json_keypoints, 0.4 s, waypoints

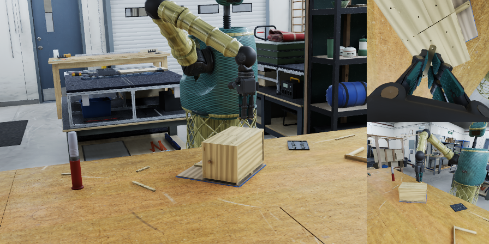R 754 -258 239, 0 0 -100, -99 11 0, 12. Base. Camera 2344 -1089 626, -92 32 -22, 34 94 -5
{"arm": {"points": [754.3, -257.3, 359.4, 769.6, -259.3, 239.4, 738.0, -255.7, 239.5]}, "base": [0.0, 0.0, 0.000]}

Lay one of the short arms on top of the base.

{"arm": {"points": [754.4, -258.9, 350.0, 763.8, -260.3, 230.0, 743.9, -258.1, 230.1]}}
